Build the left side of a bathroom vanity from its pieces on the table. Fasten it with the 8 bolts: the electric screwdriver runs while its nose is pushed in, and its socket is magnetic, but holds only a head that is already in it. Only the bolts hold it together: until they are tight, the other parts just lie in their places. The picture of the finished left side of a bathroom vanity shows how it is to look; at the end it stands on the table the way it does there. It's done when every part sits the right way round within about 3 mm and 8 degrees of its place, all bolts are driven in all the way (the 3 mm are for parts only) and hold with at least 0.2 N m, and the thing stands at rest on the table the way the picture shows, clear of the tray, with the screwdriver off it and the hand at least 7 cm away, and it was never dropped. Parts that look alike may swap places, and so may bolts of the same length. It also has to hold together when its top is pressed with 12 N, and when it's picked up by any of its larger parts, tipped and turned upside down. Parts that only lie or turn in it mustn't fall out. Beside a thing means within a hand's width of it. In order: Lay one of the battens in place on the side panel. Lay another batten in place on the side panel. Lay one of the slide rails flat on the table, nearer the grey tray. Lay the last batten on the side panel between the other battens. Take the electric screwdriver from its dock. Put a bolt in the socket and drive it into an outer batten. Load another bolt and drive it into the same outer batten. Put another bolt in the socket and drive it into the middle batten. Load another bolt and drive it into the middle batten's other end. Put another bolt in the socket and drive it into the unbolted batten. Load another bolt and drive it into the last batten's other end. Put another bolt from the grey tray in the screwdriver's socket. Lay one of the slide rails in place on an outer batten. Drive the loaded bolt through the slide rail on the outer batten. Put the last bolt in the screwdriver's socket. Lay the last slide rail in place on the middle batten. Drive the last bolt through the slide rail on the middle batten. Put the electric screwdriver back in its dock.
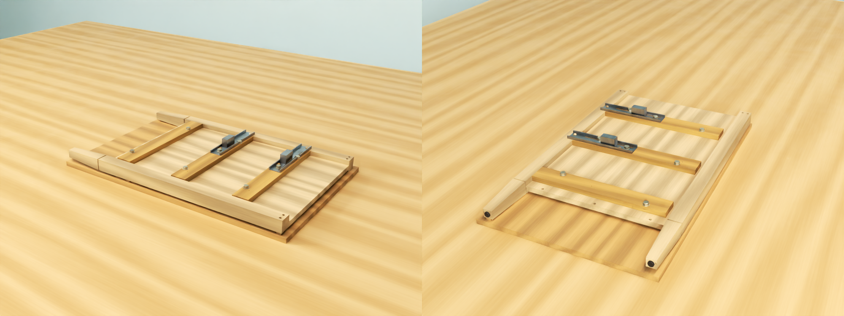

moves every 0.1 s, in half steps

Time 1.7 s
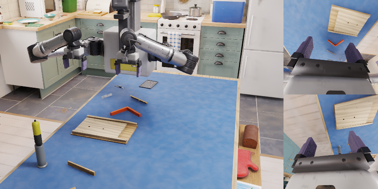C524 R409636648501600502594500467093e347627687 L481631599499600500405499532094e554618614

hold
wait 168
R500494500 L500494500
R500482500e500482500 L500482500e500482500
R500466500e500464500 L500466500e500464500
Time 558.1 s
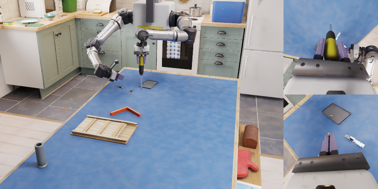C524 R467695767582541541544502410001e408654825 L498657720499600497400499507032e577615750

B530501500
B538500500
B546500500
B553500500
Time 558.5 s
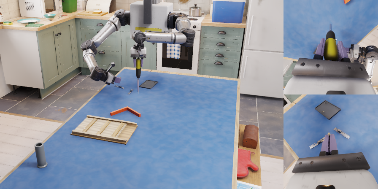C524 R462695753582541541544502410001e403654809 L493657706498600497400499507032e572615734

B558500501
B562501501
B566501500
B568500500
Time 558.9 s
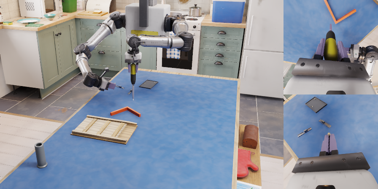C524 R453695723582541541544501410001e395654783 L484657677499600497400499506032e564615709

B569500500
B569501501
B567501501
B565500500
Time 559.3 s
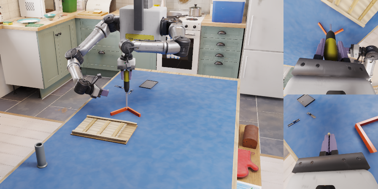C524 R444695694582541541544501410001e386654754 L475657647499600497400499506032e555615680

B561500500
B556500500
B550500500
B544500500
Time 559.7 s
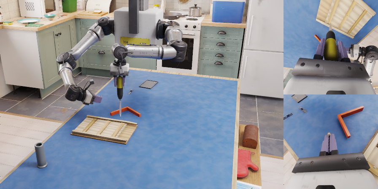C524 R437695672582541541544501410001e378654731 L468657625499600497400499506032e547615656

B537500501
B529500501
B520500500
B510500500
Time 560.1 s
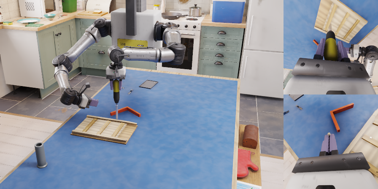C524 R433695661582541541545501410001e374654718 L464656614499600497400499506032e543615643

hold
hold
hold
hold
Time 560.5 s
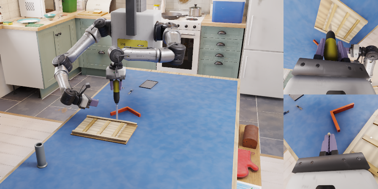C524 R433695661582541541545502410001e374654717 L464657614499600497400499506032e543615643

hold
hold
hold
hold
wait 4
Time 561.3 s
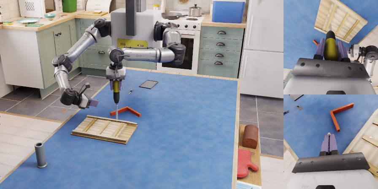C524 R433695661582541541545501410001e374654717 L464657614499600497400499506032e543615643

hold
L499498498
L498500490
L496502480
L489506464
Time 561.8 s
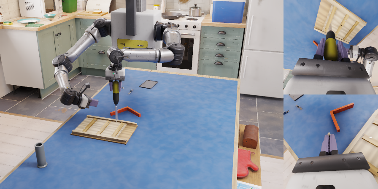C524 R433695661582541541545501410001e374654717 L464657612499600497400499506032e542615643

L482510449
L482514449
L487516455
L493518473
